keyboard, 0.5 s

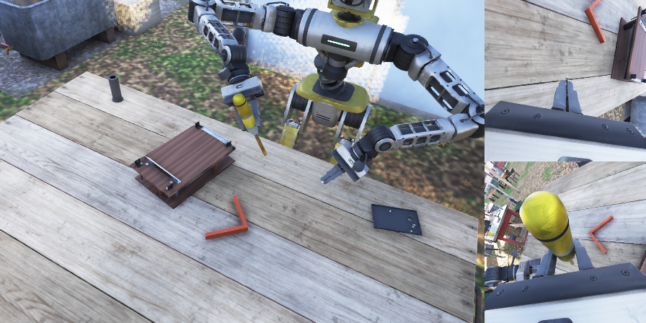R 59 628 793, 26 59 -77, -91 42 1, 33. L 310 814 769, -59 81 -3, -64 -45 62, 2. Base. Camera 921, 4 70 71, 100 -6 0

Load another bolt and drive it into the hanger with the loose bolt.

R> d78 f24 s5 k2 q8 l5 x10 L> a57 r17 w20 k25 e28 j7 x2
